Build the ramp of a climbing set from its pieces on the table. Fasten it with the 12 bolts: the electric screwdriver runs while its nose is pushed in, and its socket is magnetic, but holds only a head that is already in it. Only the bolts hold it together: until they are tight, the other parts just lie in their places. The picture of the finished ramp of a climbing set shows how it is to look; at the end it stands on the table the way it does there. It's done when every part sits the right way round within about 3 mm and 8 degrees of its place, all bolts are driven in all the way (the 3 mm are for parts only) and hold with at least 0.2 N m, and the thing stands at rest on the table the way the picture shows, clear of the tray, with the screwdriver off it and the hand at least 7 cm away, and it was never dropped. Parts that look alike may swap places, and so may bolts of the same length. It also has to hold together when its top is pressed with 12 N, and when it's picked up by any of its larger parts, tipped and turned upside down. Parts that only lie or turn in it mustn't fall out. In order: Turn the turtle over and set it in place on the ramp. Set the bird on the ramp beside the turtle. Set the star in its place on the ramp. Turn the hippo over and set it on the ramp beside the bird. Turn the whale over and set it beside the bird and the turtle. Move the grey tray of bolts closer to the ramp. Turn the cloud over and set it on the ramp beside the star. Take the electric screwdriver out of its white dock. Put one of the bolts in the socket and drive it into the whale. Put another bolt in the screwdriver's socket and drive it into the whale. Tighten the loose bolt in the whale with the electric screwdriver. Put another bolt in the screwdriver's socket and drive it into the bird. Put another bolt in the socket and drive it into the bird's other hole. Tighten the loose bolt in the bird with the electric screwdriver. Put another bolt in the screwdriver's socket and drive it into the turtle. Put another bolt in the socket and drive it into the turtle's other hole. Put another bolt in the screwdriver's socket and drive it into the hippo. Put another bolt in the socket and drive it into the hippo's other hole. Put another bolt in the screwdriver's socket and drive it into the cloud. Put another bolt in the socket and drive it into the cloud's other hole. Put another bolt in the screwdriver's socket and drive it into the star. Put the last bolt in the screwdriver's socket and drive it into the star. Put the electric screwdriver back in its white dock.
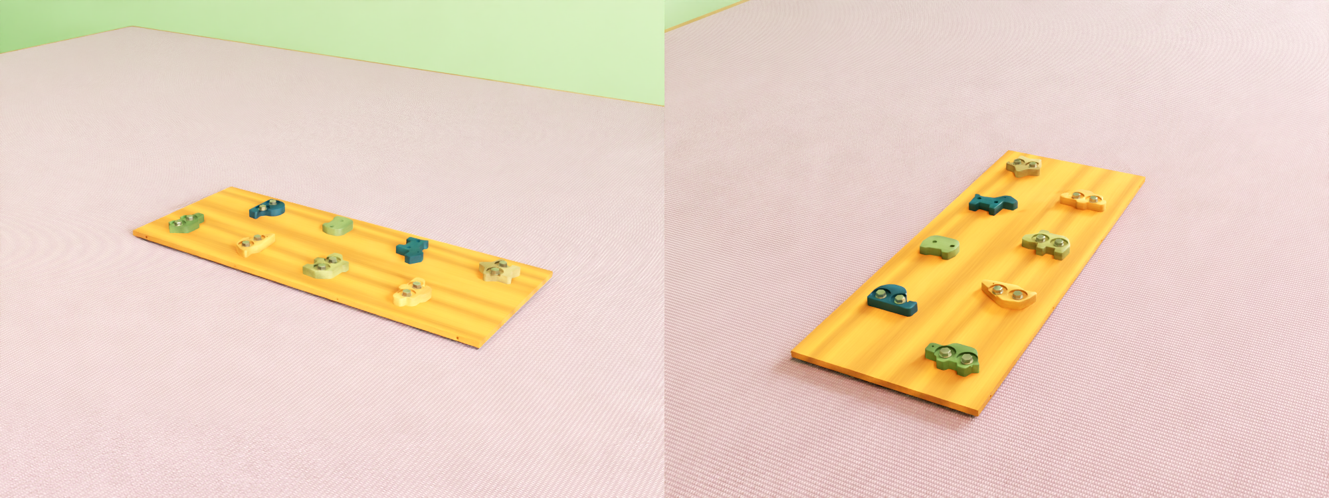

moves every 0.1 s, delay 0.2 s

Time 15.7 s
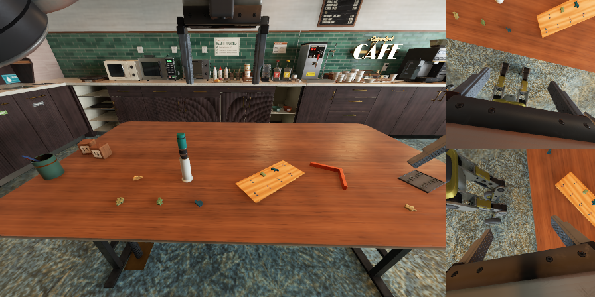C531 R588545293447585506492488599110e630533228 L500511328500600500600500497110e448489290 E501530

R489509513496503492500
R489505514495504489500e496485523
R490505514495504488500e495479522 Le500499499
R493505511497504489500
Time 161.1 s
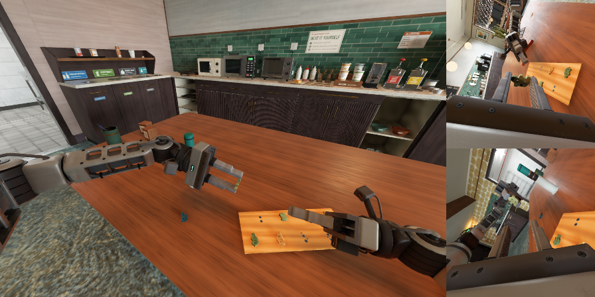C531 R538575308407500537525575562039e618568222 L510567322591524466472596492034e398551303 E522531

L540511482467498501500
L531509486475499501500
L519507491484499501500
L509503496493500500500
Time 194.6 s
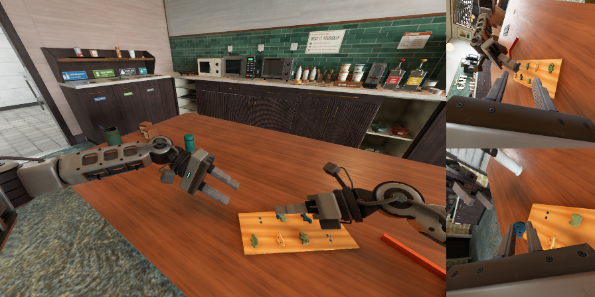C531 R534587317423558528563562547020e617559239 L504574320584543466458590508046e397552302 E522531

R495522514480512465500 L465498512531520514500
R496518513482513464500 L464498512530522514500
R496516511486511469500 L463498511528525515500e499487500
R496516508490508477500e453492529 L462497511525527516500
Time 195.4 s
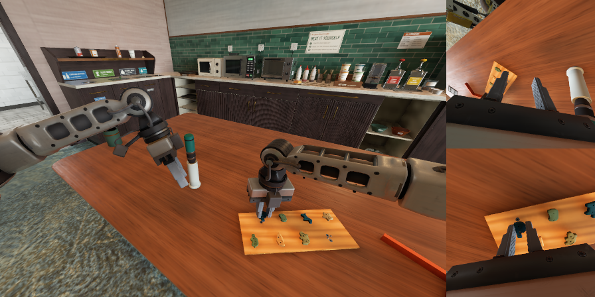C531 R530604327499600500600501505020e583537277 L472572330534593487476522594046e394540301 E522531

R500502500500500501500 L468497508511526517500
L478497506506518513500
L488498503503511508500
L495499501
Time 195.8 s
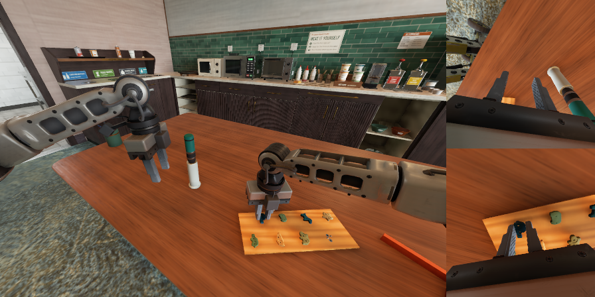C531 R530607327499600500600501505020e582539278 L456570335505600499514501599046e394538301 E522531

hold
hold
hold
hold
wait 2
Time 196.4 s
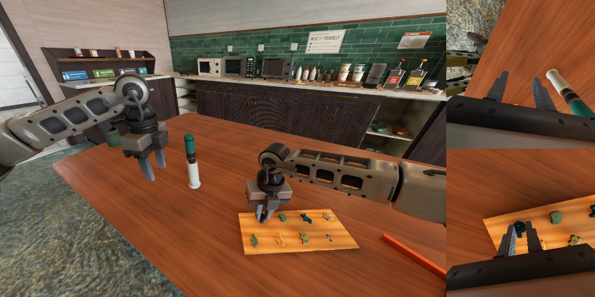C531 R530607327499600500600501505020e582539278 L454569335500600500520500598046e394538302 E522531

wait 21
R500501500
R500503500500499500500
R500504500
R499503500
hold
hold
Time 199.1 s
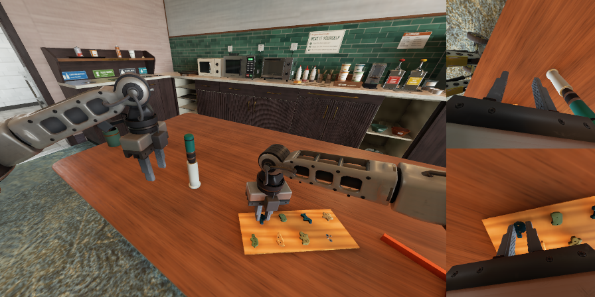C531 R530608327499600500600501506020e582540278 L454569335500600500520500598046e394538302 E522531

R501501500
hold
R500502500
R500502500
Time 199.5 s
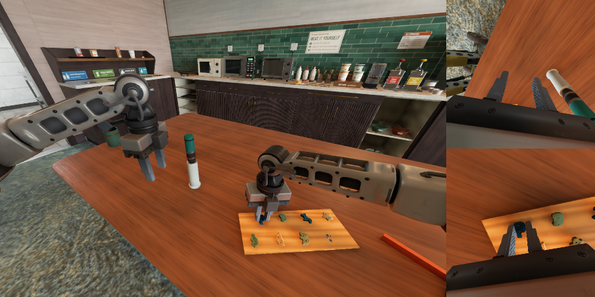C531 R530608327499600500600501506020e582540278 L454569335500600500520500598046e394538302 E522531

R500502500
hold
hold
hold
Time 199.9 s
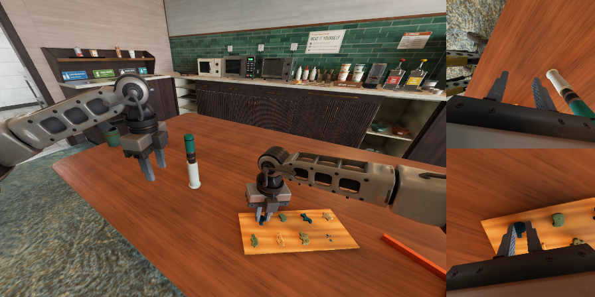C531 R530609327499600500600501506020e582540278 L454569335500600500520500598046e394538302 E522531

Re500504500
hold
hold
hold
hold
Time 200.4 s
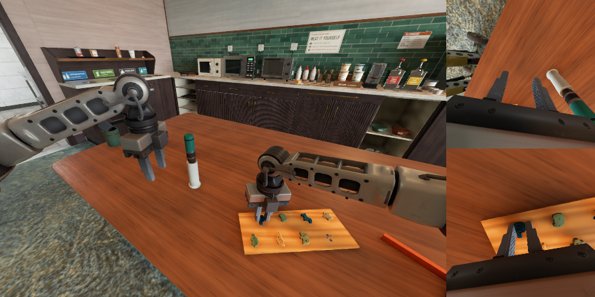C531 R530609327499600500600501506020e582541278 L454569335500600500520500598046e394538302 E522531

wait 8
R500499500
hold
hold
R500500500500500500515
R500500500500500500514
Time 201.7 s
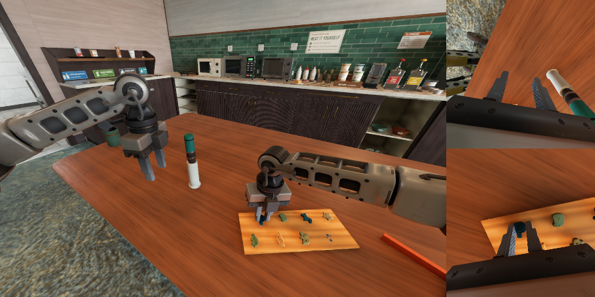C531 R530609327499600500600501506020e582541278 L454569335500600500520500598046e394538302 E522531

hold
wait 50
E497500
E481500
E453500
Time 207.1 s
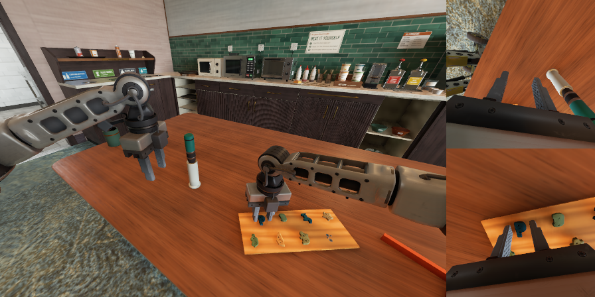C531 R530609327499600500600501506034e582541278 L454569335500600500520500598046e394538302 E522531

E420500
E390500
E371500
E365500
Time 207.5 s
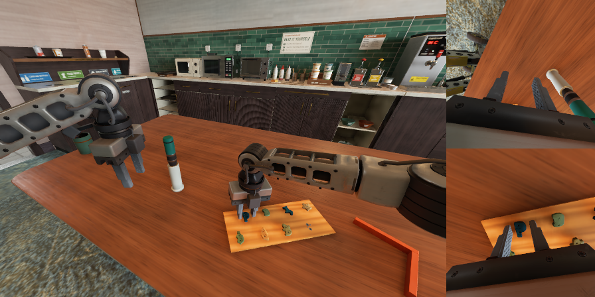C531 R513609331499600500597501523034e572541291 L437569326500600500503500600046e384538283 E512531

E373500
E394500
E425500
hold
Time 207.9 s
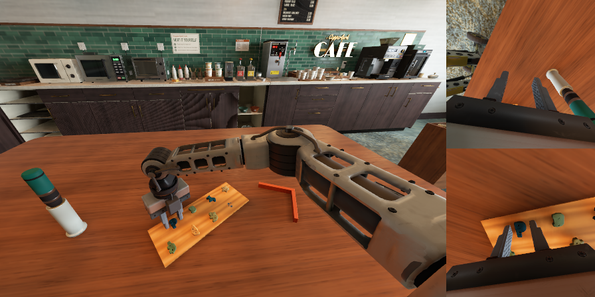C531 R456609322499600499570501572034e527541320 L394569277500600500449500586046e372538212 E480531

hold
hold
hold
hold
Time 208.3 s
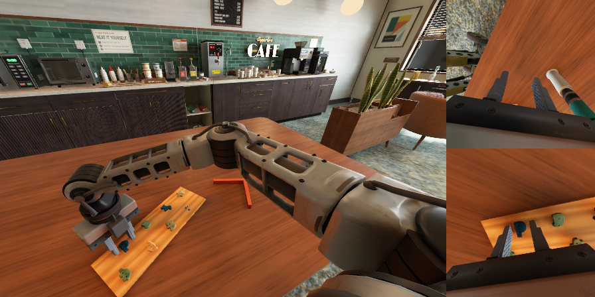C531 R433609307499600499549501587034e503541324 L385569248500600500429500570046e381538180 E465531

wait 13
R500499500
R500493500
R502487501500499500500
R515486507500495500500
R530487515500491500540
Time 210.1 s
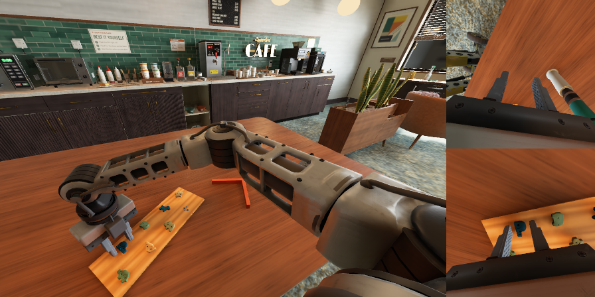C531 R433607307499600499549501587034e502540324 L385569248500600500428500570046e381538179 E465531

R540492521500489500540
R543497523500489500540
R545499523500489500540
R546499524500489499534
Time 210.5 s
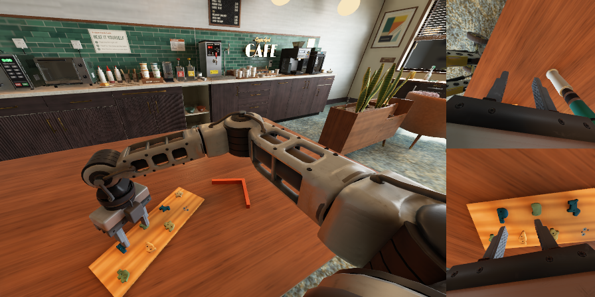C531 R442602312499600500540501592052e514537331 L385569248500600501428500570046e381538179 E465531

R545500524500490499500
R544500523500490499500
R545499523500490500500
R546499524500490500500
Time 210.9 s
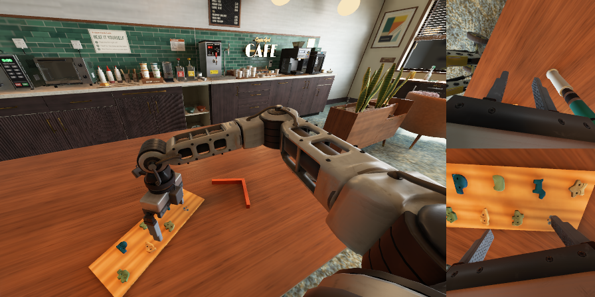C531 R464602323499600500522501597110e535536336 L385569248500600501428500570046e381538179 E465531

R545499524500489499500
R544499523500489499500
R544499522500490499500
R544499522500490500500
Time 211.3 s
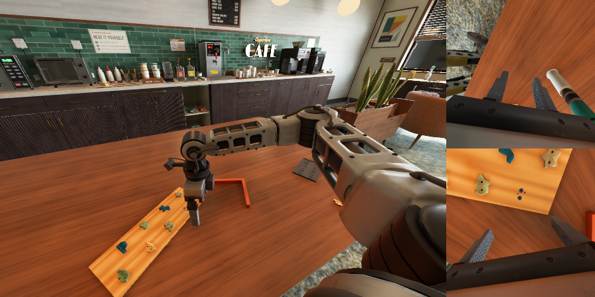C531 R482601333499600500509500600110e556536336 L385569248500600501428500570046e381538179 E465531

R544499523500489500500
R545499524500489499500
R545499524500490499500
R545500523500490500500
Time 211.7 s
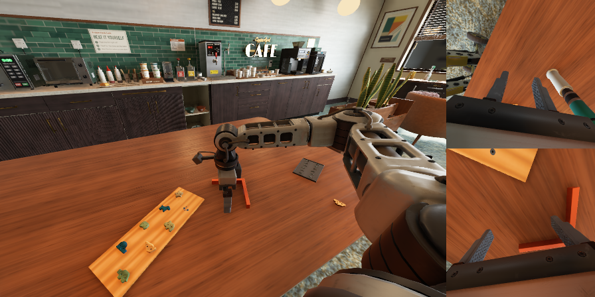C531 R504601344499600500490500599110e575536330 L385569248500600501428500570046e381538179 E465531

R545500523500489500500
R544500523500489499500
R544501523500489499500
R545501523500489500500
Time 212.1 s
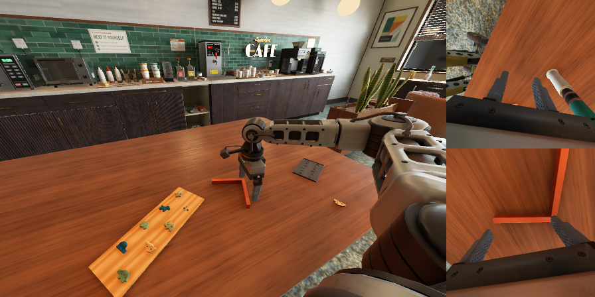C531 R525601354499600500474500597110e589536322 L385569248500600501428500570046e381538179 E465531

R545501523501490500500
R544500524501490500500
R544499524500489499500
R545499524500489499500
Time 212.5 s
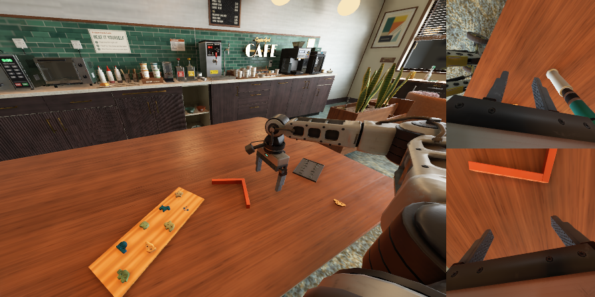C531 R544601364499600500459500591110e596537315 L385569248500600501428500570046e381538179 E465531

R545500523500489500500
R544499523501489500500
R544499523501489500500
R544499524500490499500
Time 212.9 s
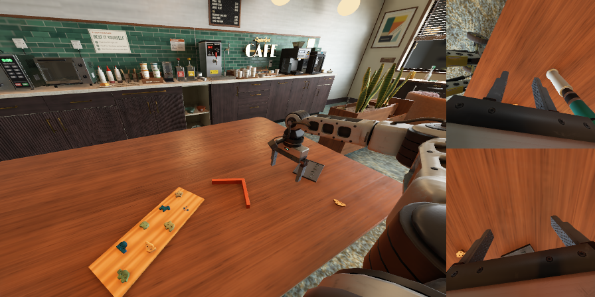C531 R565601375500600499444500583110e599537312 L385569248500600501428500570046e381538179 E465531

R544499524500490499500e490497511
R543499523501489500500
R537502519501491500500
R528507514500493499500
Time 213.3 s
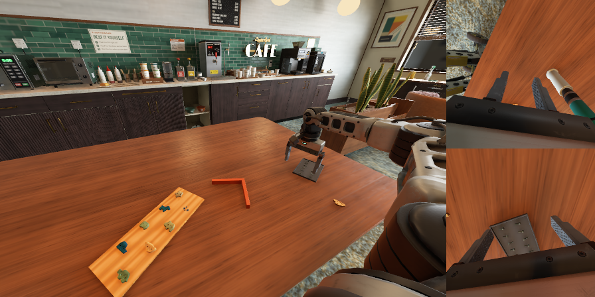C531 R582600384500600499433500574110e596537315 L385569248500600501428500570046e381537179 E465531

R515511509
R505513504 L500500500
R501509501
R500503500
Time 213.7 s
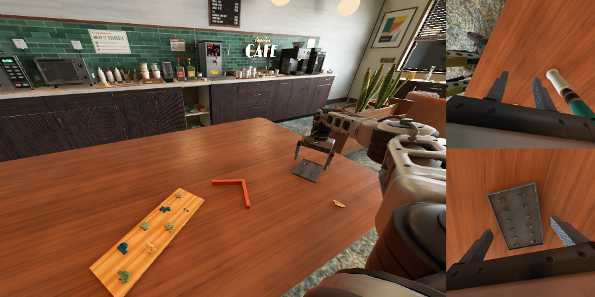C531 R597603391500600500425500566110e590539321 L385570248500600500428500570046e381538179 E465531

hold
hold
hold
hold
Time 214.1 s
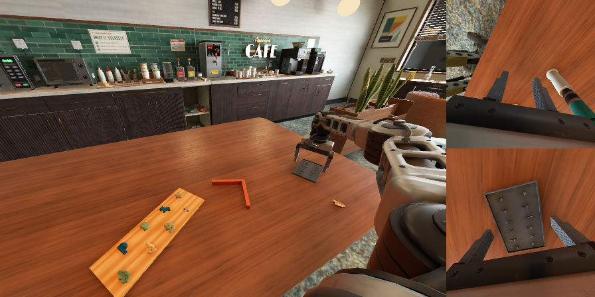C531 R597606392500600500425500566110e589540321 L385570248500600500428500570046e381538179 E465531

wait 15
R501503500
R502507500501500500500
R502510500
R502510499
R501509499
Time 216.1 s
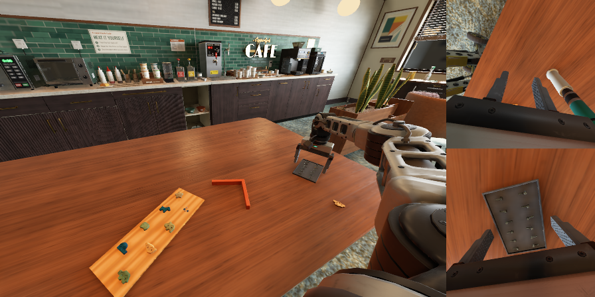C531 R598608392500600501425500566110e589540321 L385570248500600500428500570046e381538179 E465531

R500507500
R500505500
hold
hold
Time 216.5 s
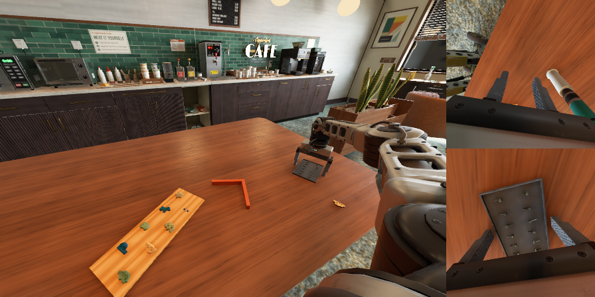C531 R598612392500600501425500566110e589541321 L385570248500600501428500570046e381538179 E465531

R499500500500500500460
R499500500500500500460
R500500500500500500460
R500499501500500500490
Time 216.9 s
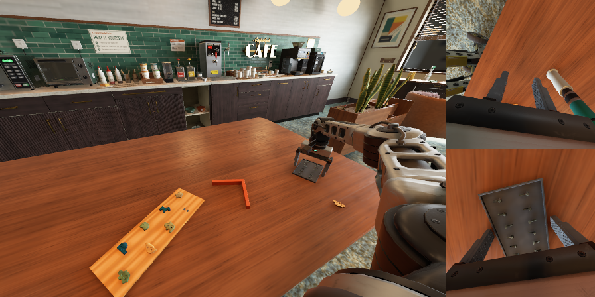C531 R598612391500600500425500566096e589542321 L385570248500600500428500570046e381538179 E465531

R500499501500500500490
R500499501500500500490
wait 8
R500494501
R499487500
R490478494500502500500
R478470486501504500500
R468470480501506501500
